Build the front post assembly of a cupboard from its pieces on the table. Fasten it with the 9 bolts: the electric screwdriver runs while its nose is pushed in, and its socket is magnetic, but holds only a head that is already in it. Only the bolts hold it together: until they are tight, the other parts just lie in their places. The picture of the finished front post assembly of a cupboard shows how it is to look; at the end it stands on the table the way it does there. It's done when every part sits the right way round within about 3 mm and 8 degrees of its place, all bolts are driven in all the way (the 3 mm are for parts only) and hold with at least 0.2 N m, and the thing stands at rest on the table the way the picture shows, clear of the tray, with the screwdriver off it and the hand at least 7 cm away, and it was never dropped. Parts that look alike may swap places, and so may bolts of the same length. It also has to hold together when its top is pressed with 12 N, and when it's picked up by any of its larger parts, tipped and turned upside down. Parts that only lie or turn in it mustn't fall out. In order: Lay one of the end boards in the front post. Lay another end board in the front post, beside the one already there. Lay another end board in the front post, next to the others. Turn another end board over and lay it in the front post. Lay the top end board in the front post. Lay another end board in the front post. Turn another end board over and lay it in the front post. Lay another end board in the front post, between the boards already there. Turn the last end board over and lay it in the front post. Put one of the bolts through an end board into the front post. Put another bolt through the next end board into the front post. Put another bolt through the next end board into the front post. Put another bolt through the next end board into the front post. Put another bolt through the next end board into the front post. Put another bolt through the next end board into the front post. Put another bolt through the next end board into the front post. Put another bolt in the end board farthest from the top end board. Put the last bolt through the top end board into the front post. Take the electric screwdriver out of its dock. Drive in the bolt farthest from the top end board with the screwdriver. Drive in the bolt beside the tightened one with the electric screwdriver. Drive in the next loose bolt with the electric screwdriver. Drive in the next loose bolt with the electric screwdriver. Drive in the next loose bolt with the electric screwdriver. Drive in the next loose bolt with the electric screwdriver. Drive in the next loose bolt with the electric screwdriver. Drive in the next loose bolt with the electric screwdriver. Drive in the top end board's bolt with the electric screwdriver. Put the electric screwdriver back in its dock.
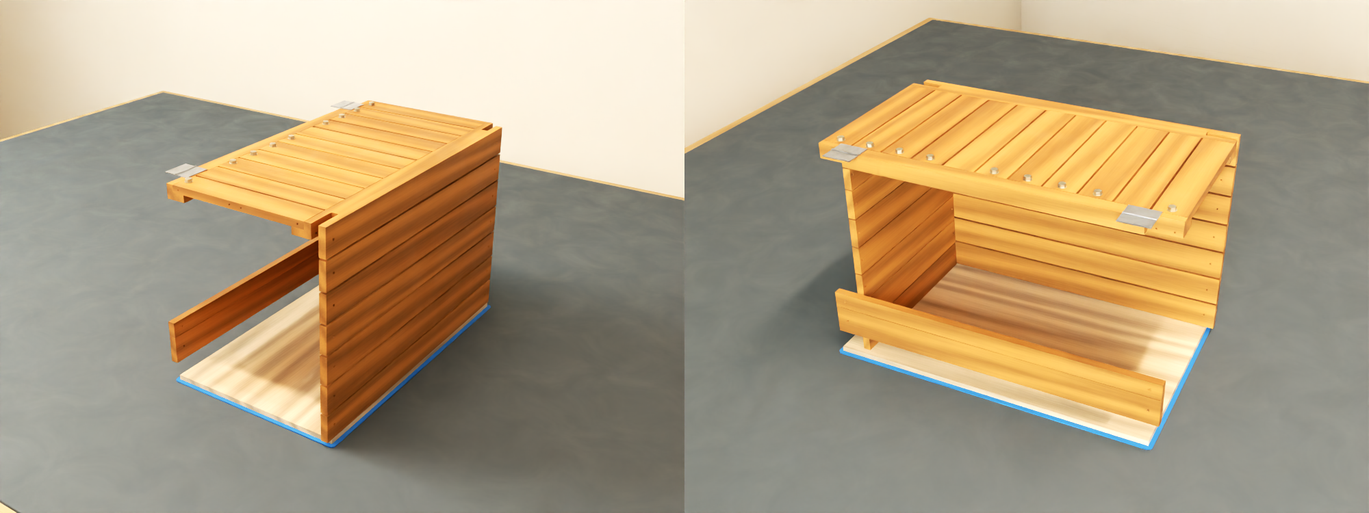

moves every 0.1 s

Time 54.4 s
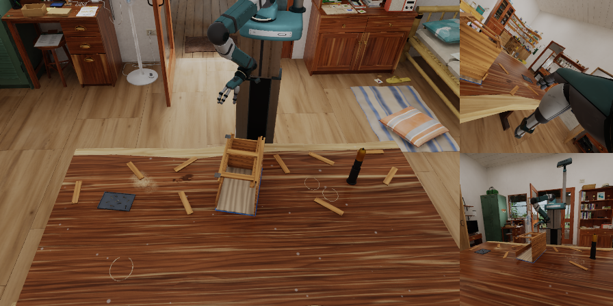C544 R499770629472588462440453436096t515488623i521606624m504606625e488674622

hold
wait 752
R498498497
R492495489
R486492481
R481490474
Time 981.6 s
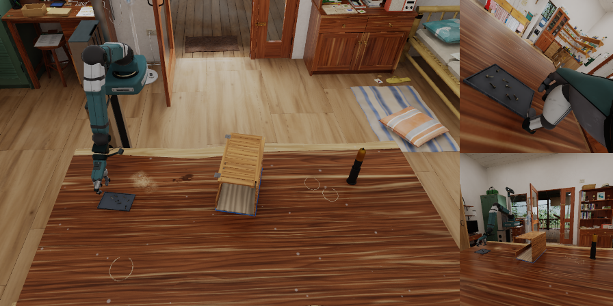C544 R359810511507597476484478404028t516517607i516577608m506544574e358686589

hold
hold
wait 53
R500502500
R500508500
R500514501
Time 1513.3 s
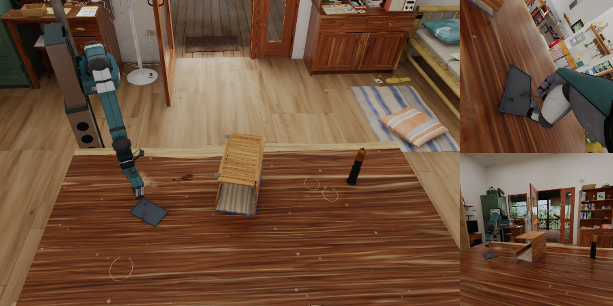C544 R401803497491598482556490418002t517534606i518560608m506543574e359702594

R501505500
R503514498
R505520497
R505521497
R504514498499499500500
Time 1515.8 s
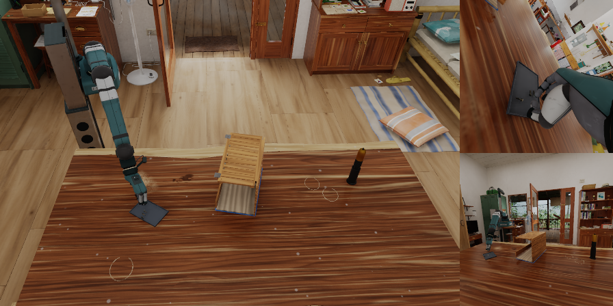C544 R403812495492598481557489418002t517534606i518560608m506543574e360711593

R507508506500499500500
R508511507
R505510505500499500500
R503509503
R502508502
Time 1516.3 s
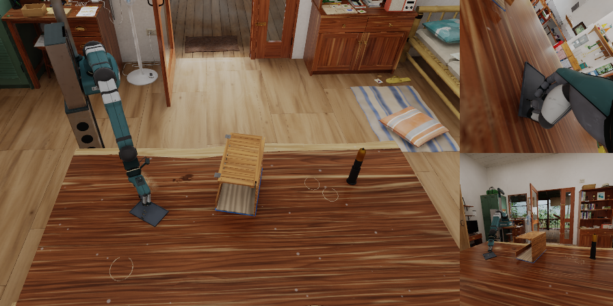C544 R406817498492598481558489419002t517534606i518560608m506543574e362714593

R501508501
R501508500
R501506500
hold
hold
hold
Rt501500501
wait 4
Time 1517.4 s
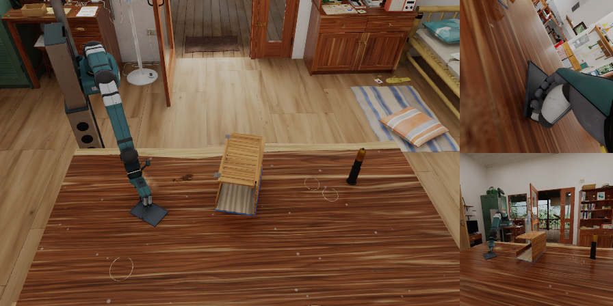C544 R406820498492598481558489419003t518534606i518560608m506543574e362717593

hold
hold
hold
Rt501499500
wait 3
R500501500500500500500t500505500i500495500
Ri501495500
Ri501495500
Ri501495500
hold
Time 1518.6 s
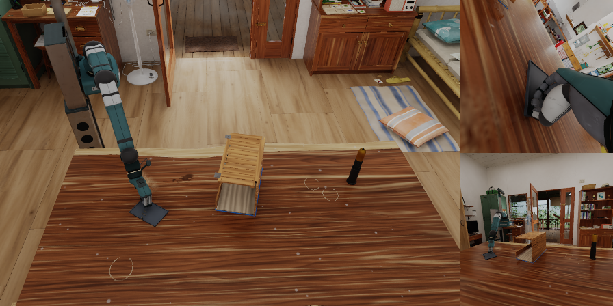C544 R406820498492598482558490419000t517539606i519553608m506544574e362717593

Rt500498500i500499500
Rt500499499i500498499m500500499
Rm500500498
hold
Rm500500498
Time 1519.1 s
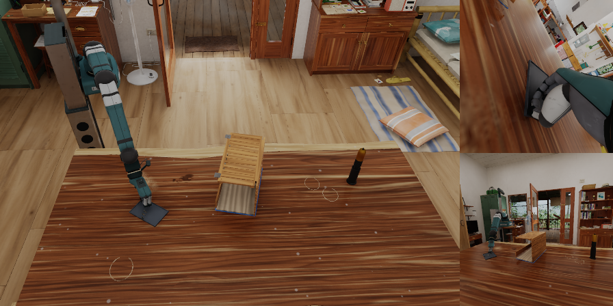C544 R406820498492598481558489419000t517538606i519551608m506544572e362717593

Rt500501500
hold
hold
hold
hold
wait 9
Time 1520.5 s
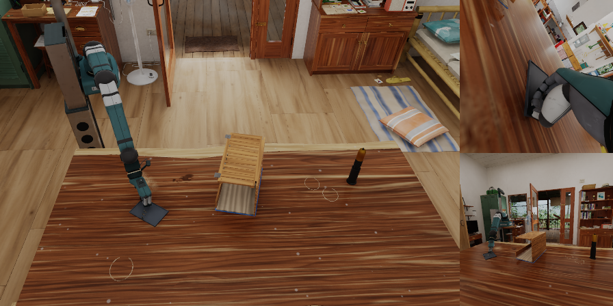C544 R406820498492598481558489419000t517538606i519551608m506544571e362717593

R500499500
R500498500
R500498500
R500497500
R500496500
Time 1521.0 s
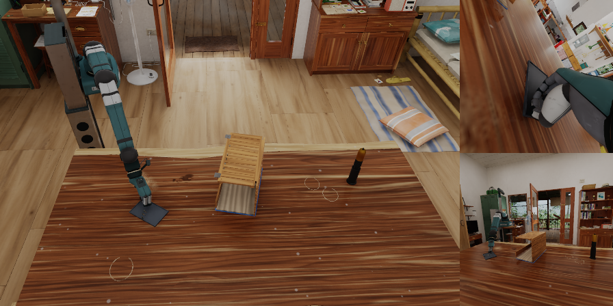C544 R406819498492598481558489419000t517538606i519551608m506544571e362716593

R500495500
R500494500m500500501
R500493500
R500495500
hold
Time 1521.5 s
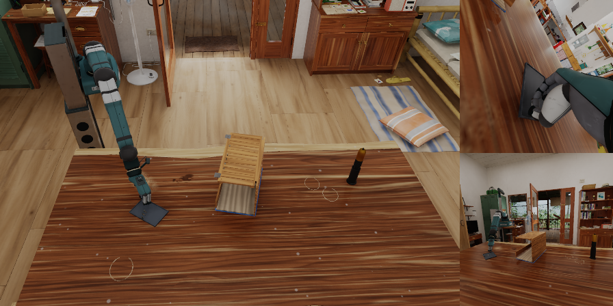C544 R406816498492598481558489419000t517538606i519551608m506544572e362714593

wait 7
R497499500
R490498499500501500500
R481496498500503500500
R472493499500504500500
R463492500500505500500
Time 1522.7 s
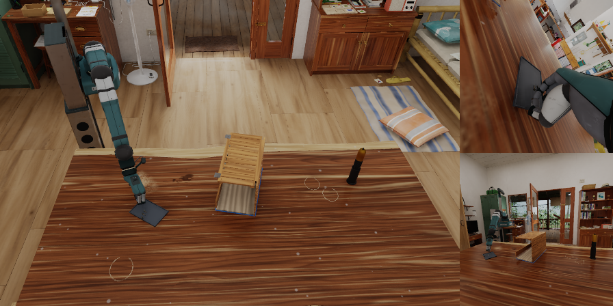C544 R399815498491598482555489417000t517538606i519551608m506544572e359710592

R456491501500506500500
R452490501501507500500
R451488501501507500500
R450487501500507500500
R449488504500507500500
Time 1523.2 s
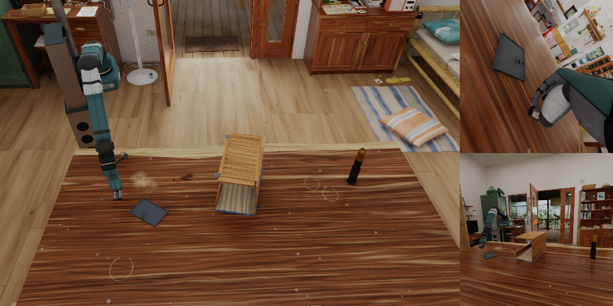C544 R374809499489598483544489411000t517538606i519551608m506544572e348697592

R449490506501508500500
R450491507501508500500
R453492506500507501500
R459494507500506501500
R465495507500505501500
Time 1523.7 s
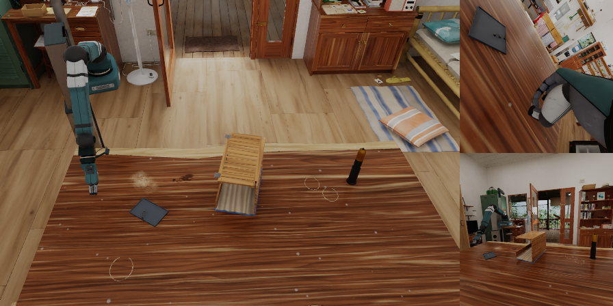C544 R350804503487598484532489406000t517538606i519551608m506544572e337687593

R473495506500504500500
R481497505501503500500
R491498503
R497500501
hold
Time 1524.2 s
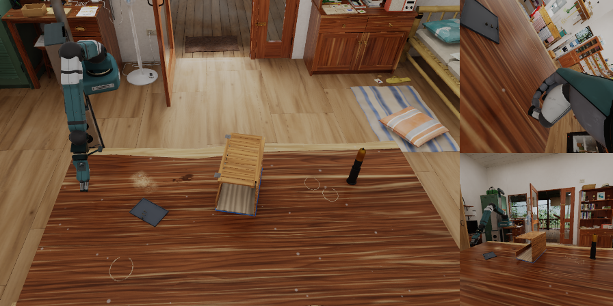C544 R342803506486598485528490404000t517538606i519551608m506544572e333684594

hold
hold
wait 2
B506500500
B516500500
B527500500
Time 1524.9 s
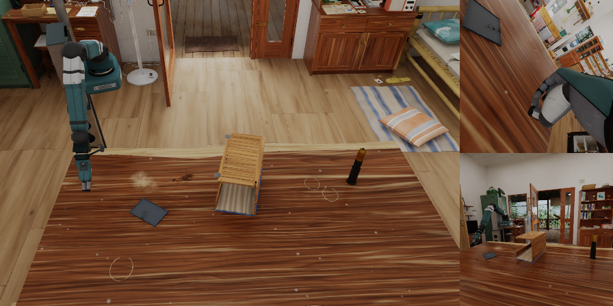C544 R345803507486598486527490404000t517538606i519551608m506544572e336685595

B537500501
B547500501
B555500500
B561500500
B565500500
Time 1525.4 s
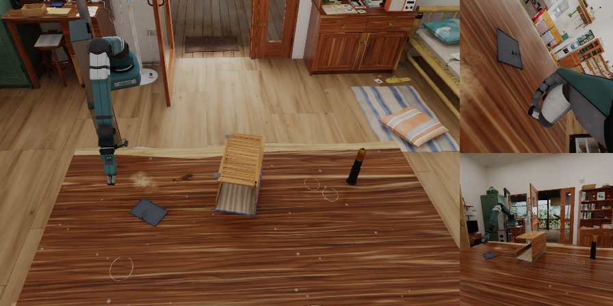C544 R372803517486598485528490404000t517538606i519551608m506544572e360685604

B567500500
B567500500
B565500500
B560500500
B555500500
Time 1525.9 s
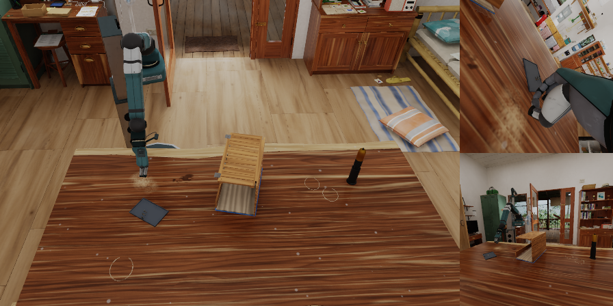C544 R404803529486598485528490404000t517538606i519551608m506544572e393685616

B547500500
B538500500
B528500500
B517500500
hold
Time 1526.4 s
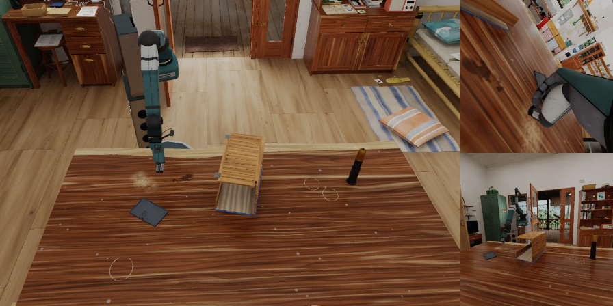C544 R419803534486598485528490404000t517538606i519551608m506544572e410685623

hold
hold
hold
hold
hold
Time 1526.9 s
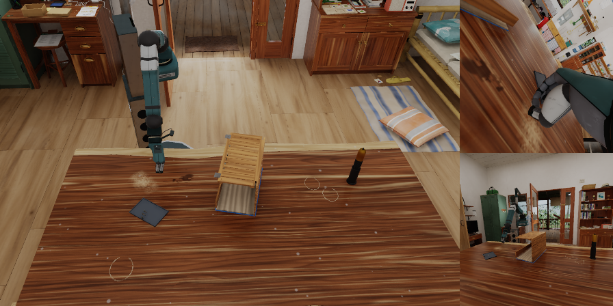C544 R419803534486598485528490404000t517538606i519551608m506544572e410685623

hold
hold
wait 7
R500501500
R500505500501502498500
R499509499502504496500
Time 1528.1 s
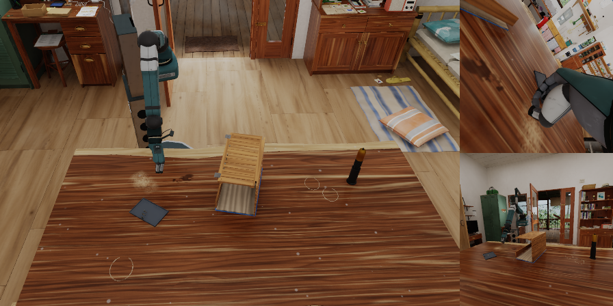C544 R419804534487598486526490404000t517538606i519551608m506544572e410685622

R499512498503506495500
R499514499503508494500
R499515499503508493500
R498515499502508494500
R499514500502506495500
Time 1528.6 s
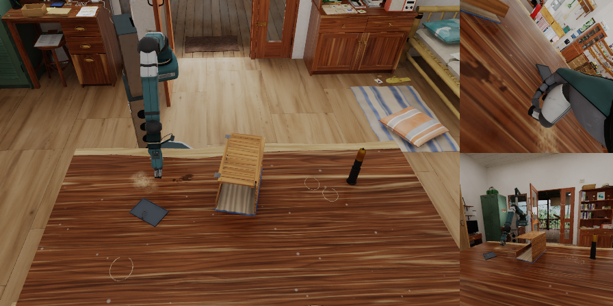C544 R418811534496600492512493401000t517538606i519551608m506544572e409691620

R500513500502504497500
R500510500501503498500
R499508500
R499508500500501499500
R500508500
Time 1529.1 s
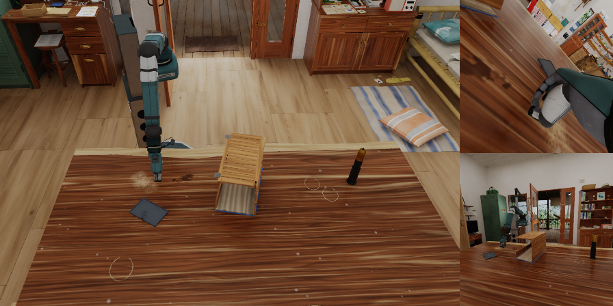C544 R418817534500600494507494400000t517538606i519551608m506544572e409696618

R500507500
R500507500
R500507500
R501505500
R501503500
